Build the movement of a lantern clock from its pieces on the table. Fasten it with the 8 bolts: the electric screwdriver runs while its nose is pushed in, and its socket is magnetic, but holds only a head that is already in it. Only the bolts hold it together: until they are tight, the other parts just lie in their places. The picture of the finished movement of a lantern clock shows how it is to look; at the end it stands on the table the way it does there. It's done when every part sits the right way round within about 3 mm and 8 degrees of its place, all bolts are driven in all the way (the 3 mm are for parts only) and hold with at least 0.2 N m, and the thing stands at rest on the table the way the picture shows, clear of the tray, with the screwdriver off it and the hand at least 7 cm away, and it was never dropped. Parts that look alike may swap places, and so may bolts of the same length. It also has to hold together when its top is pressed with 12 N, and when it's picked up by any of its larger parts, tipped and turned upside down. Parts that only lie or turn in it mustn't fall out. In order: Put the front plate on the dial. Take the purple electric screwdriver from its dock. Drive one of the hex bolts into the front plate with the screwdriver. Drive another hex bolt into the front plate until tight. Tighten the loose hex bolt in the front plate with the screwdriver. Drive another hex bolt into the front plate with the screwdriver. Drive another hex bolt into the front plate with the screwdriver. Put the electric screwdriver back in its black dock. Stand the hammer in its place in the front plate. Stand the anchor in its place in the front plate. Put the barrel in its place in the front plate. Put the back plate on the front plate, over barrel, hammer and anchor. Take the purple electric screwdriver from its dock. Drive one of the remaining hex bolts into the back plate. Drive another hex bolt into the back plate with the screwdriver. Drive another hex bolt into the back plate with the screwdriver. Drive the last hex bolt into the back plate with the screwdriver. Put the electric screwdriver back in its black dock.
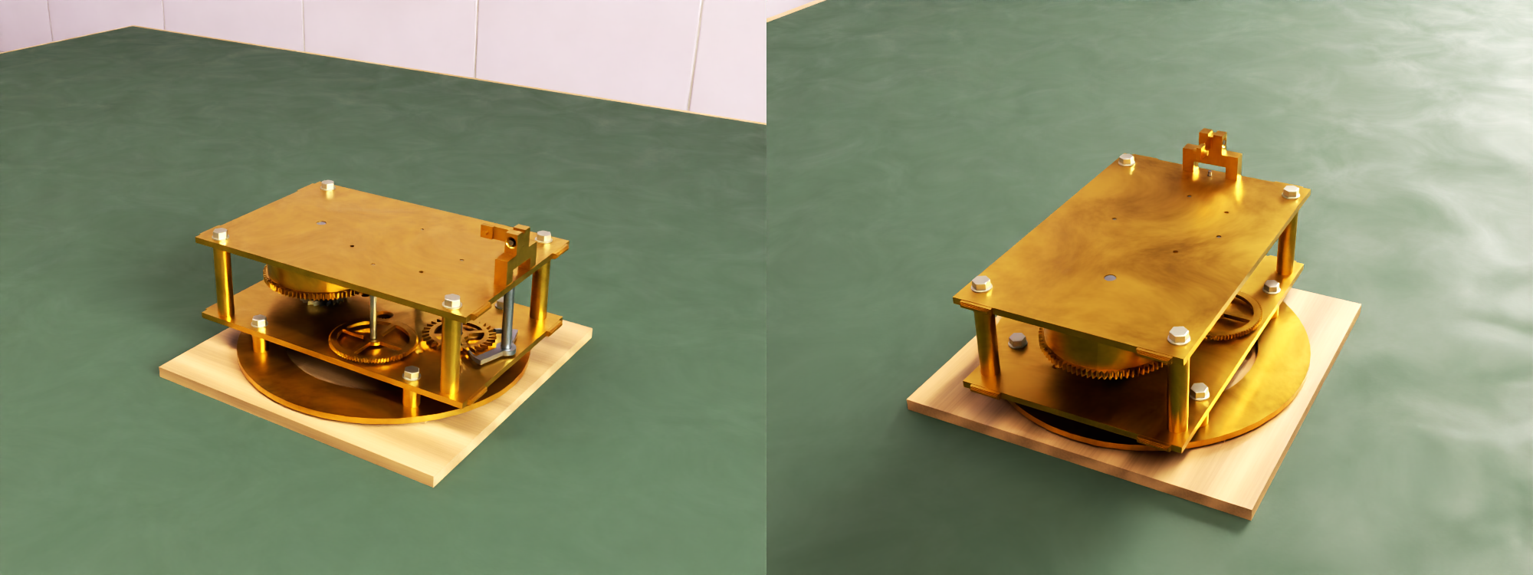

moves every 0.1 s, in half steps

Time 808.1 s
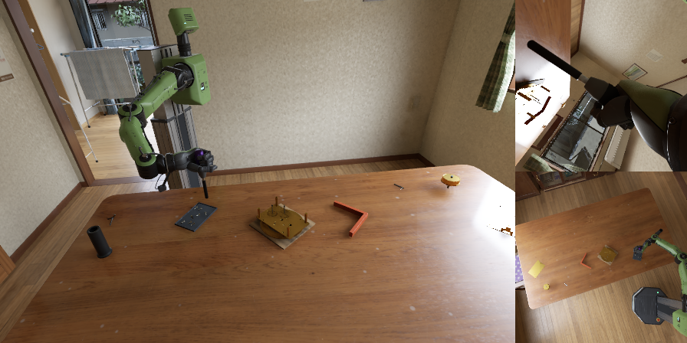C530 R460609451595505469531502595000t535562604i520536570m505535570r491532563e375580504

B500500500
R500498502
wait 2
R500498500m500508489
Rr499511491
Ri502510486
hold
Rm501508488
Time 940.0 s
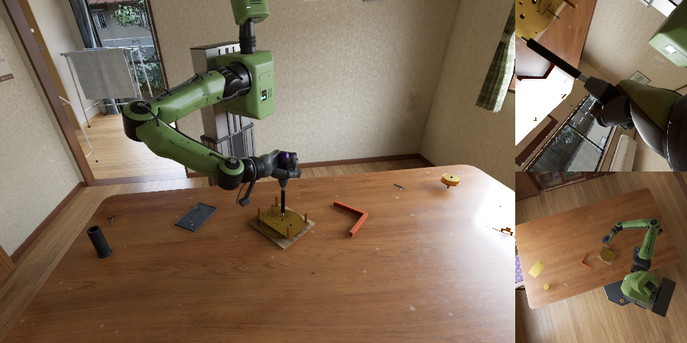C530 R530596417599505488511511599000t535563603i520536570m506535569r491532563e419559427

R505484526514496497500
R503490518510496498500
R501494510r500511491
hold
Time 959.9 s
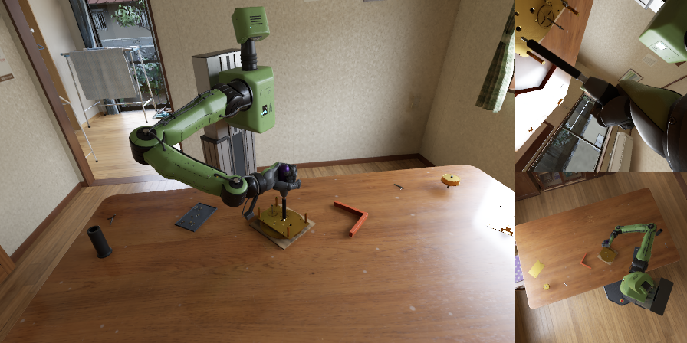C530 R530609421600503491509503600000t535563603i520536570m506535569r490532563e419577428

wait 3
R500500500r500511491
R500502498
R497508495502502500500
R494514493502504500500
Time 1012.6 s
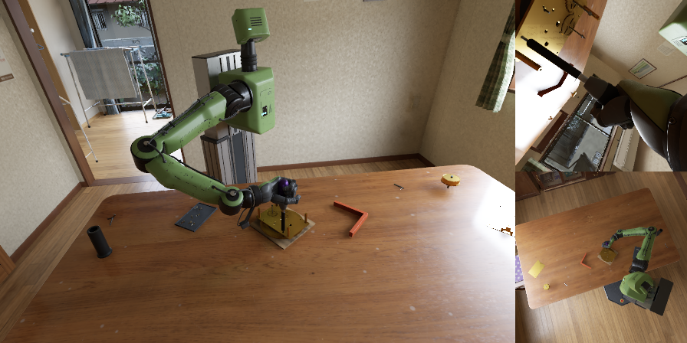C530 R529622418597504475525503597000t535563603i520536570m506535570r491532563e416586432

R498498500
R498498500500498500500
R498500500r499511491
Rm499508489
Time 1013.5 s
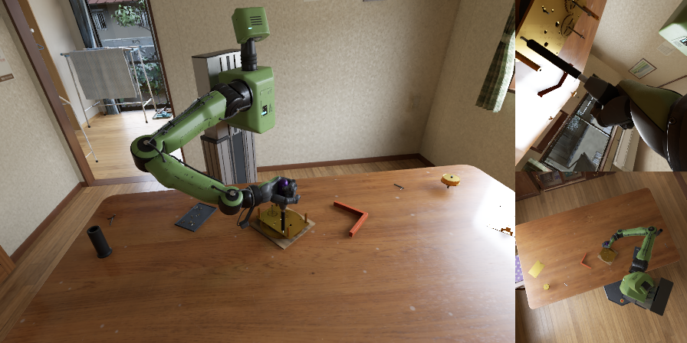C530 R529622418597504475525503597000t535563603i520536570m505535569r491532563e415585432

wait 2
Rm500508489
hold
Rr499511491
hold
R502502501
R502506501m501508489
R502506500
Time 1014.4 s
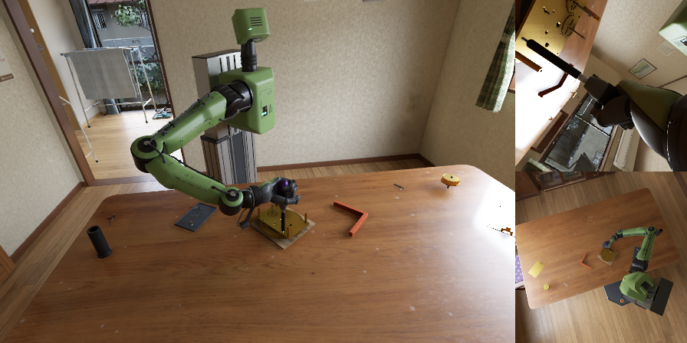C530 R529623418597504475525503597000t535563603i520536570m505535569r490532563e415586432

hold
hold
Rr500511491
hold
hold
hold
Ri501510486m500508489
Rr499511491
hold
Rm499508489
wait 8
Rm500508488r498511491
hold
hold
hold
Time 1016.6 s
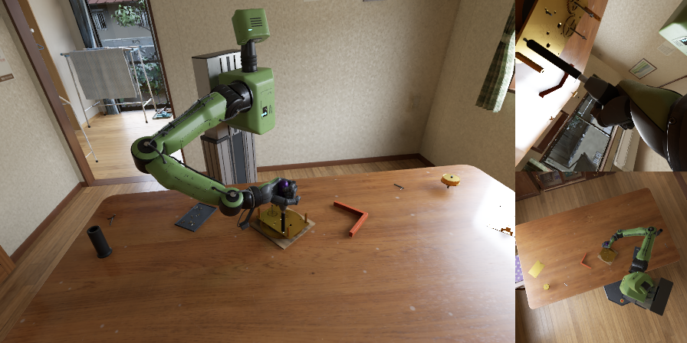C530 R529623418597504475525503597000t535563603i520536570m506535569r491532563e415587432

Rm501508489
hold
Rr499511491
hold
hold
hold
Rr500511490
hold
hold
Rm500508489
Rr499511491
Ri502509486
hold
hold
hold
Rm499508489
hold
hold
hold
hold
hold
hold
Rm500508489
hold
hold
hold
hold
Rr498511491
Ri501510486
hold
Rm501508489
hold
hold
Rr499511491
hold
hold
hold
Rm500508489r500511491
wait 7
Rm499508489r499511491
hold
hold
hold
hold
hold
hold
Rm500508489
hold
hold
Ri502510486
hold
Rr498511491
Rm501508489
hold
hold
hold
hold
Rr499511491
hold
Rm500508489
hold
hold
hold
Rr500512491
hold
hold
Rm499508489
hold
Rr499511491
hold
hold
hold
hold
hold
Rm500508488
Rr498511491
hold
hold
Ri501510486
hold
Rm501508489r499511491
hold
hold
hold
hold
hold
Rr500511491
Rm500508489
hold
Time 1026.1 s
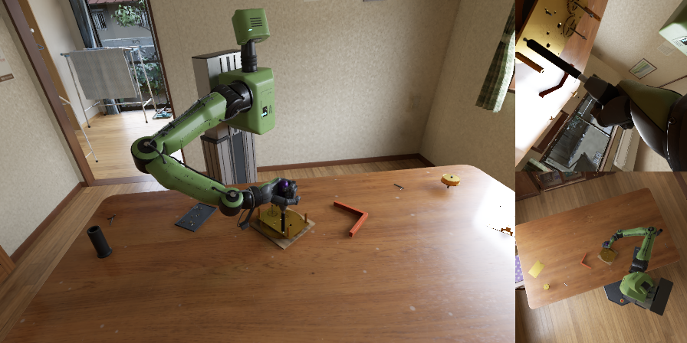C530 R529623418597504475525503597000t535563603i520536570m505535569r491532563e415587432

hold
hold
hold
hold
hold
Rr499511491
hold
Rm499508489
hold
hold
hold
hold
Ri502509486
hold
Rm500508488
hold
Rr498511490
hold
hold
Rm501508489
Rr499511491
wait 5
Rm500508489
hold
R500502502r500511491
hold
R502502500
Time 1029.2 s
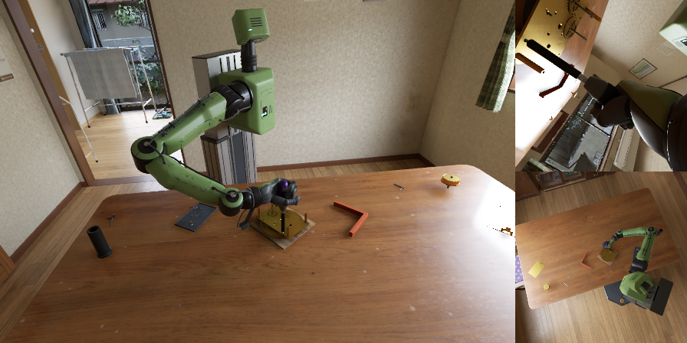C530 R529623418597504475525504597000t535563603i520536570m506535569r491532563e415587432

hold
hold
Rm499508489
R500498502i501510486
Rr499511491
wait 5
Rm500509489
hold
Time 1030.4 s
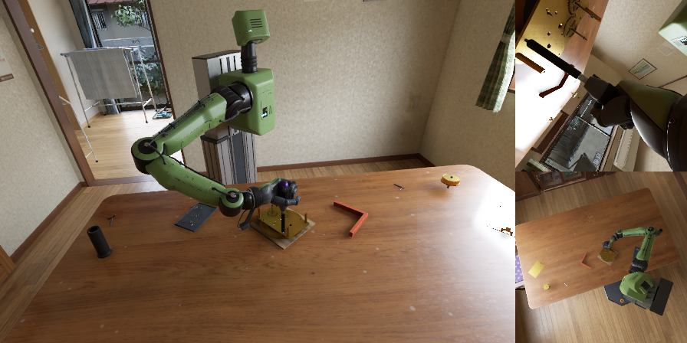C530 R529623418597504475525503597000t535563603i520536570m505535570r491532563e416587432

hold
Rr498511491
hold
Rm501508489
hold
Rr499511491
hold
hold
hold
hold
hold
Rm500508488r500511491
hold
hold
hold
hold
hold
Rr499511491
hold
Rm499508489
hold
hold
hold
hold
hold
Ri502510486
Rm500508488
hold
hold
hold
hold
Rm501508489
hold
hold
Rr498511490
hold
hold
hold
Rm500508489r499511491
hold
hold
hold
hold
Rm499508489
hold
hold
hold
hold
hold
Rr500511491
hold
Rm500508489
hold
Ri501510486
hold
Rm501508488
Rr499511491
hold
hold
hold
hold
Rm500508489
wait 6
Rr498511491
Rm499508489
hold
hold
Rr499511491
hold
hold
Rm500508489
hold
hold
Ri502510486r500511491
R500498502500500500500m501508489
R499498502500498500500
R499498502500500500500
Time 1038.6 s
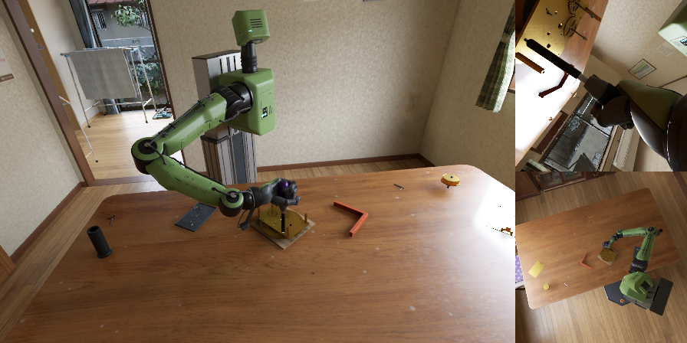C530 R529623418597504476524503597000t535563603i520536570m506535570r491532563e416587432

R500500502
R502502501
R502504500502502501500
hold
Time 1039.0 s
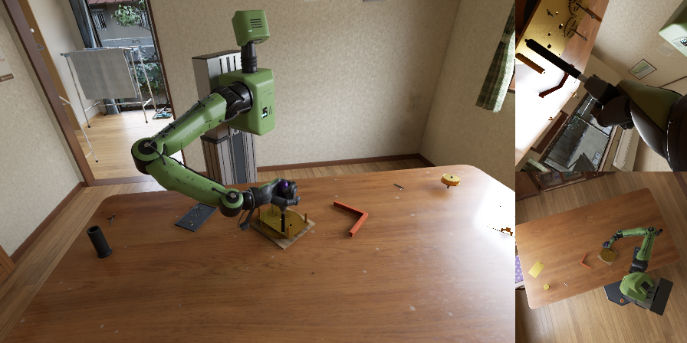C530 R529624418597504475525503597000t535563603i520536570m506535570r491532563e415588432

R500502500500504500500
R500504502m500508489
hold
R502504500502502500500
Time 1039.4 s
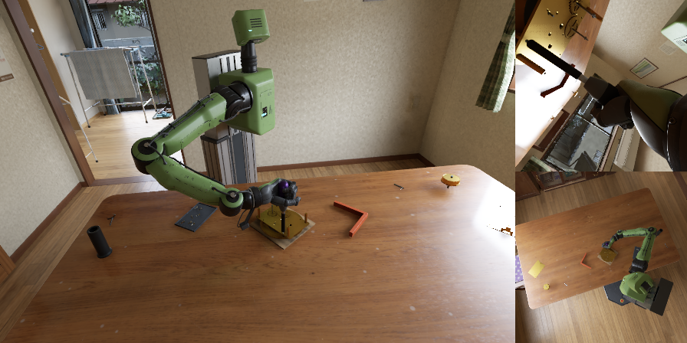C530 R529624418596504473526504596000t535563603i520536570m506535569r491532563e415588432

hold
R500504500
Rr499511490
hold
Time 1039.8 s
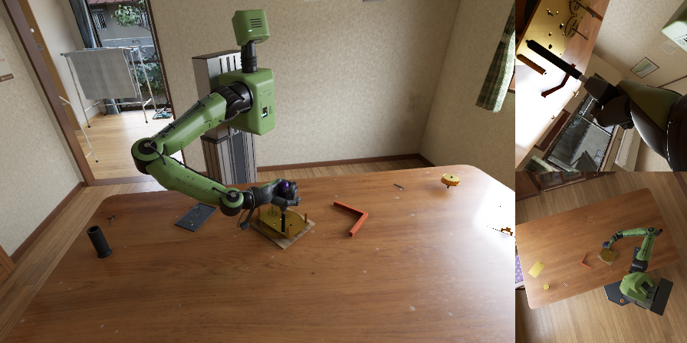C530 R529624418596504473527504596000t535563603i520536570m506535570r491532563e415588432

R500502498
R500502498501502498500
Rm499508489
hold
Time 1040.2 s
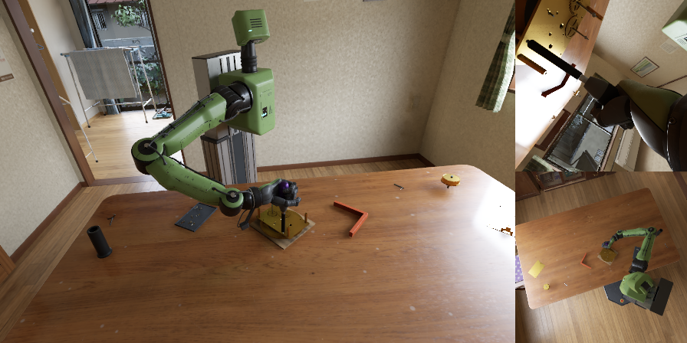C530 R529624418596505472527504596000t535563603i520536570m505535569r491532563e415588432

hold
hold
hold
Rm500508489
hold
hold
Rr498511491
Rm501508489
hold
Rr499511491
hold
hold
hold
hold
Rr500511491
hold
hold
hold
hold
hold
Rm500508489
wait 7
R500504498i501510486
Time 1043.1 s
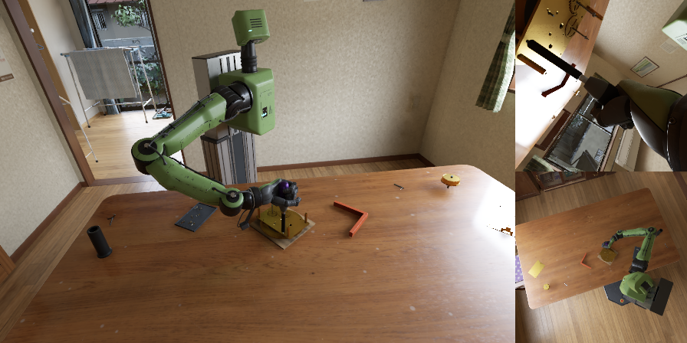C530 R529624418596505472527503596000t535563603i520536570m506535570r491532563e415588432

Rr499511490
R500502498
hold
R500502498500502498500
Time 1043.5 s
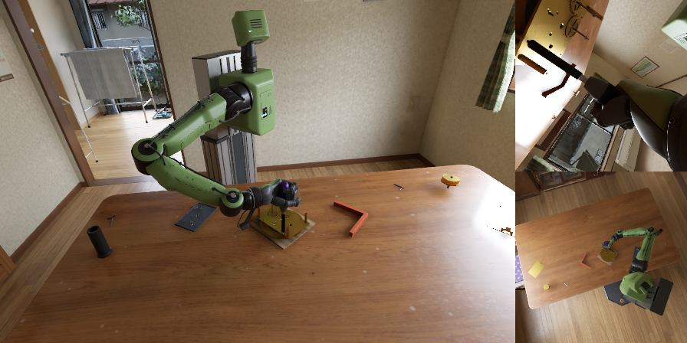C530 R529624418596505472527503596000t535563603i520536570m506535569r491532563e415588432

hold
hold
R498500500
Rm499508489
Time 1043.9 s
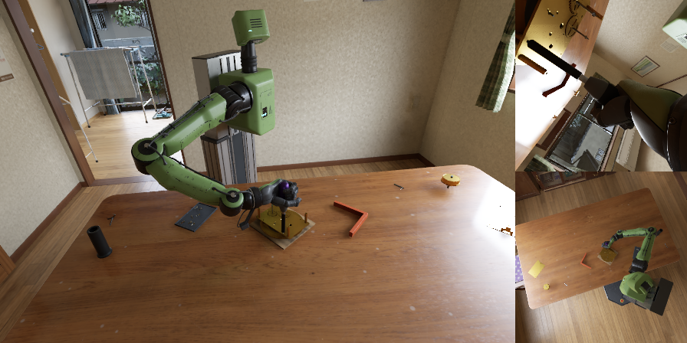C530 R529624418596505472528503596000t535563603i520536570m506535569r491532563e415588432

hold
hold
hold
Rm500508489r499511491
hold
Ri502510486
hold
Rm501508489
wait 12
Rm500508489
hold
hold
R500504498
hold
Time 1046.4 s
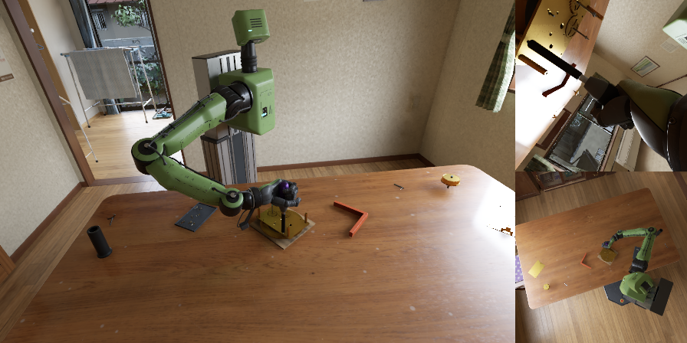C530 R529625418596505472528503596000t535563603i520536570m506535570r491532563e415588432

R500502498500502498500
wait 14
Rm499508489
hold
hold
hold
hold
hold
Rm500508489
hold
hold
Rm501508488
hold
hold
hold
hold
hold
R500504500
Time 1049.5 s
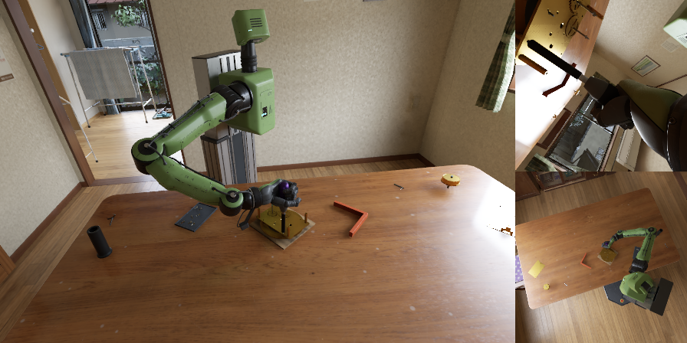C530 R529624417596505471529503596000t535563603i520536570m506535569r491532563e415588432

hold
hold
R500504498
hold
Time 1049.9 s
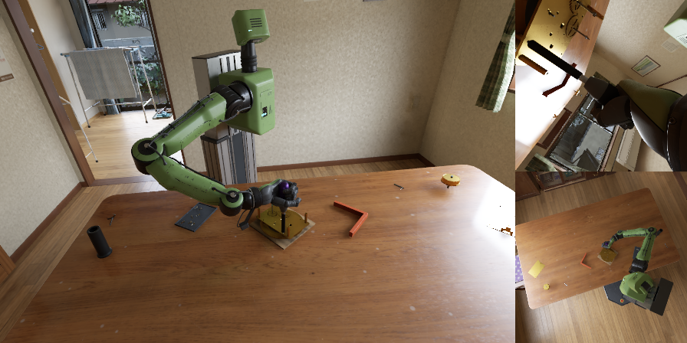C530 R529625417596505471529503596000t535563603i520536570m506535569r491532563e415588432

R500504498500502498500
Rm500508489
hold
hold
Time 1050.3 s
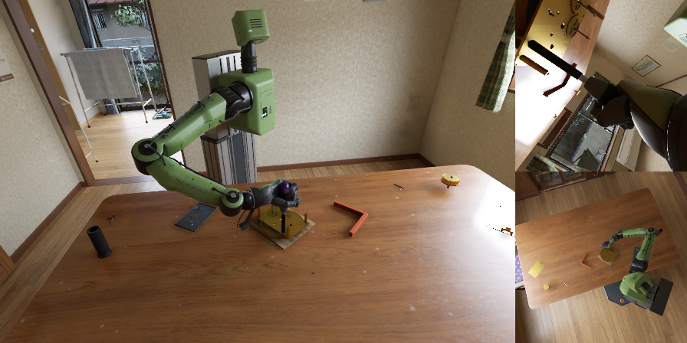C530 R529625417596505471529503596000t535563603i520536570m506535569r491532563e415588432

hold
hold
hold
hold
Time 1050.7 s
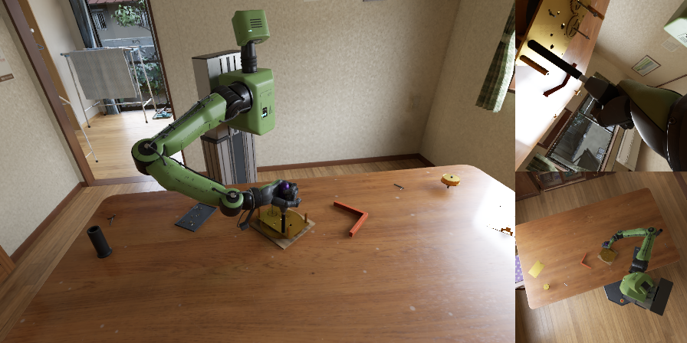C530 R529625417596505471529503596000t535563603i520536570m506535569r491532563e415589432

hold
hold
hold
Rr500511491
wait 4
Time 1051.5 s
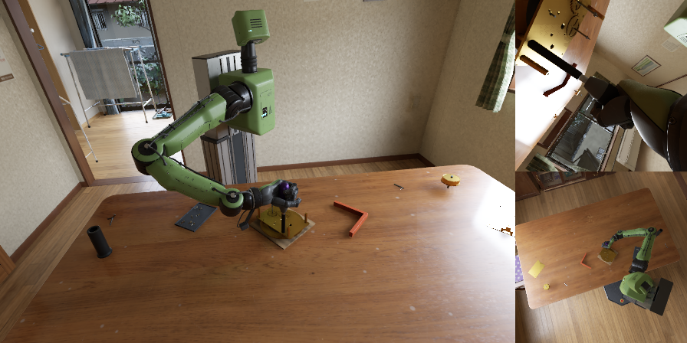C530 R529625417596505471529503596000t535563603i520536570m506535570r490532563e415589432

hold
Rr499511491
hold
hold
hold
hold
hold
hold
hold
Rm499508489
hold
hold
hold
hold
Rm500508489
hold
hold
Rr499511491
hold
Rm501508489
hold
hold
hold
hold
hold
hold
hold
hold
hold
Rm500508489r498511490
hold
hold
Ri501510486
hold
Rr499511491
hold
hold
hold
Rr500511490
hold
hold
hold
hold
Rr499511491
Ri502510486
hold
hold
hold
hold
hold
hold
hold
hold
hold
Rm499508489
hold
hold
hold
hold
Rm500508489
hold
hold
Rm501508489
hold
hold
hold
hold
hold
hold
hold
hold
hold
hold
hold
hold
Rm500508488
hold
hold
hold
hold
hold
hold
hold
hold
hold
hold
hold
hold
Rm499508489
hold
hold
hold
hold
Rm500508489
hold
hold
hold
Rm501508489
hold
hold
hold
hold
hold
hold
hold
hold
hold
hold
Rm500508489
hold
hold
hold
hold
hold
hold
hold
hold
hold
hold
hold
hold
hold
hold
Rm499508489
hold
hold
hold
hold
Rm500508489
hold
hold
hold
Rm501508489
hold
hold
hold
hold
hold
hold
hold
hold
hold
hold
Rm500508489
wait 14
Rm499508489
hold
hold
hold
hold
Rm500508489
hold
hold
hold
Rm501508489
hold
hold
R498500500500500498500
R499498502500498498500
R499496502500496498500
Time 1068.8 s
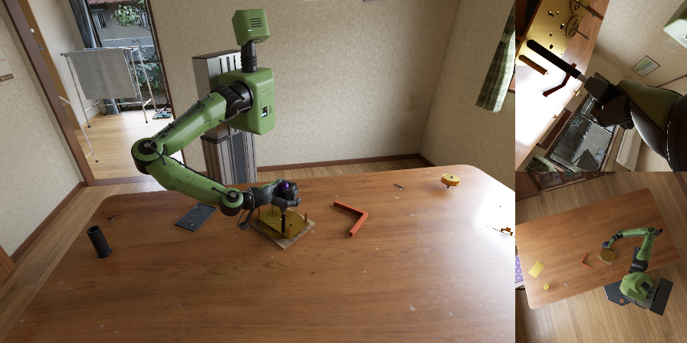C530 R529625418596505472528503596000t535563603i520536570m506535570r491532563e415588432

R499494504500494498500
R499492504501494498500i501510486
R501488506500494500500
R501478506500490500500
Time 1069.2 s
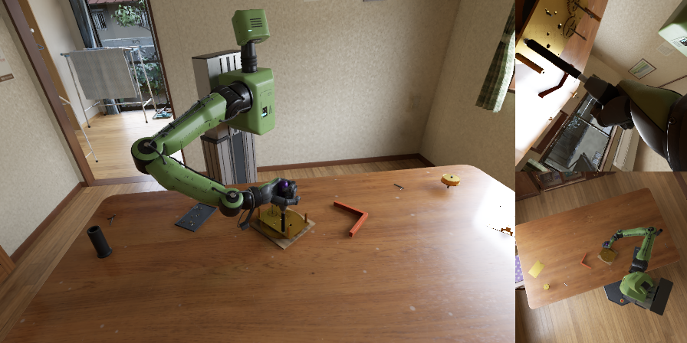C530 R529623419597504476524503597000t535563603i520536570m506535570r491532563e415587432

R504468507500484500500m500508489
R504458507500482502500
R502452508500480502500
R500456506500482500500
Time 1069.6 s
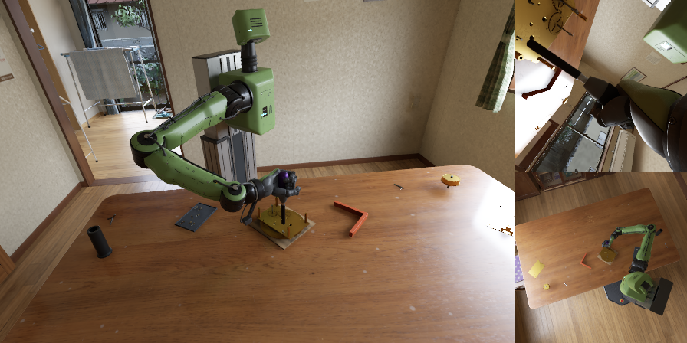C530 R530614420599504489511503599000t535563603i520536570m506535570r491532563e418580428

R500472506500488500500
R501484504500494500500
Rm499508489
R500498500
hold
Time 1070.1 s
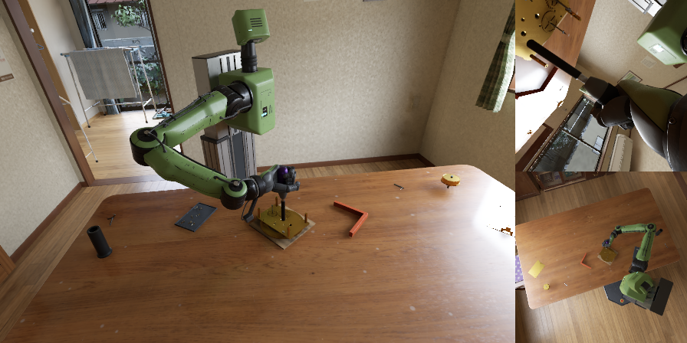C530 R529611421600503493507503600000t535563603i520536570m505535569r491532563e419578427

hold
hold
hold
Rm500508489
hold
hold
hold
Ri502510486
Rm501508489
hold
hold
hold
hold
hold
hold
Rm500508489
hold
hold
hold
hold
hold
Rm499508489
hold
hold
hold
hold
hold
hold
Rm500508489
hold
hold
hold
hold
hold
hold
Rm501508489
hold
hold
hold
hold
hold
Rm500508489
hold
hold
hold
hold
Ri501510486m499508489
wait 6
Rm500508489
hold
hold
hold
hold
Rm501508489
hold
hold
hold
hold
hold
Ri502510486
hold
Rm500508489
hold
hold
hold
Rr498511491
hold
Rm499508489
hold
hold
Rr499511491
hold
hold
hold
Rm500508489
Rr500511491
hold
hold
hold
Rm501508489
hold
hold
hold
hold
hold
Rr499511491
Rm500508488
hold
hold
Rm499508489
Ri501510486r498511491
hold
hold
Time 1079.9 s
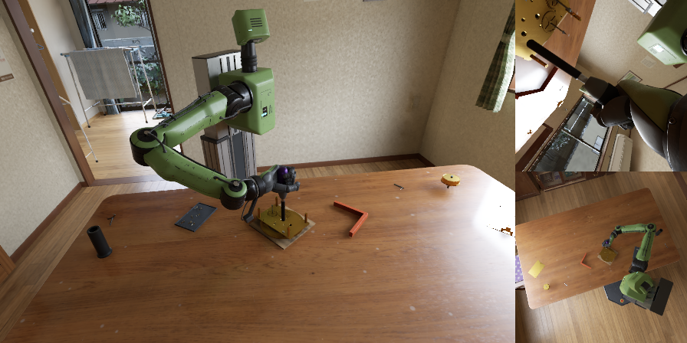C530 R529611421600503493507503600000t535563603i520536570m506535570r491532563e419578427

hold
hold
hold
Rr499511491
Rm500508488
hold
hold
Rm501508489r500511491
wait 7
Ri502510486
Rm500508488r499511491
hold
hold
hold
hold
Rm499508489
hold
hold
hold
Rr498511491
hold
hold
hold
Rm500508489
Rr499511491
hold
hold
Rm501508489
hold
hold
Rr500511491
hold
hold
hold
hold
Rm500508488
Rr499511491
hold
hold
Ri501510486m499508489
hold
hold
hold
hold
Rr498511491
hold
hold
hold
Rm500508488r499511491
hold
hold
Rm501508489
hold
Rr500511491
hold
hold
hold
hold
hold
Rr499511491
Ri502510486m500508488
hold
hold
hold
hold
hold
Rm499508489
hold
hold
hold
hold
Rr498511491
hold
hold
hold
Rm500508488
Rr499511491
hold
hold
Rm501508489
hold
Rr500511491
hold
hold
hold
hold
hold
Rm500508488
hold
Rr499511491
hold
Ri501510486m499508489
hold
hold
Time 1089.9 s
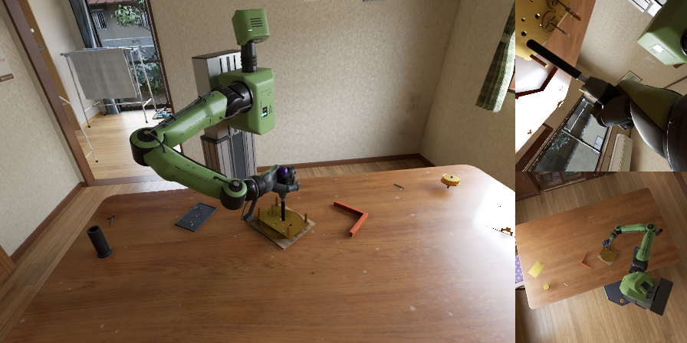C530 R529611421600503493507503600000t535563603i520536570m505535570r490532563e419578427

hold
Rr498511491
hold
hold
hold
hold
Rm501508488
Rr499511491
hold
hold
Rr500511490
hold
hold
hold
hold
Rr499511491
Rm500508489
hold
hold
hold
Ri502510486
hold
Rm499508489
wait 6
Rm500508489
R500498502
R500488502
R500474500
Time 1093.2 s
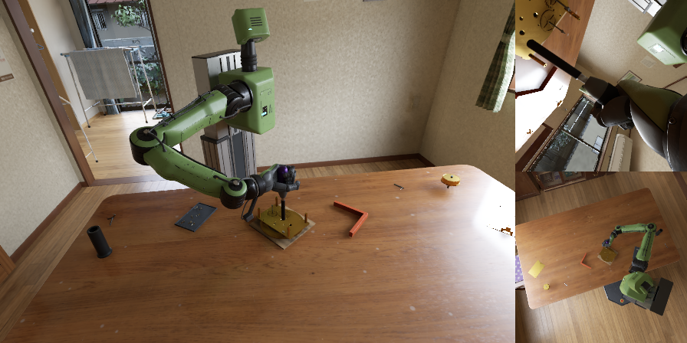C530 R530609421600503493507503600000t535563603i520536570m505535569r491532563e419577427

R500468500r498511491
R500476502
hold
hold
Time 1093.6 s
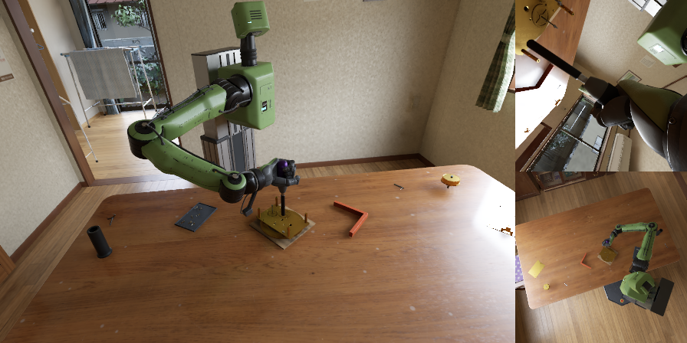C530 R529606421600503493507503600000t535563603i520536570m505535569r490532563e419572427

Rm501509489
hold
Rr499511491
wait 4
Rr500512491
Rm500508488
hold
hold
R500498498m499508488r499511491
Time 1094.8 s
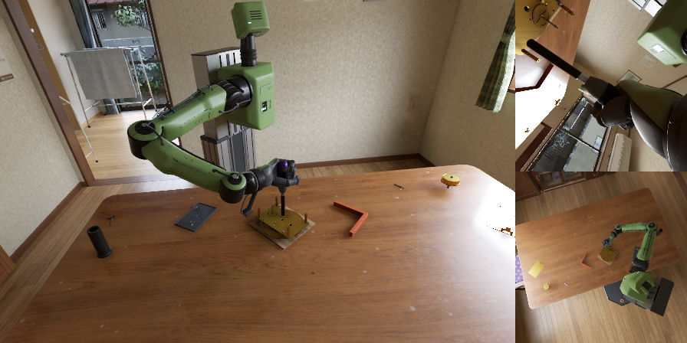C530 R529606421600503493507503600000t535563603i520536570m506535570r491532563e419572427

R498500490
R494502477500502502500
R488506462500504502500
R480508445500506502500
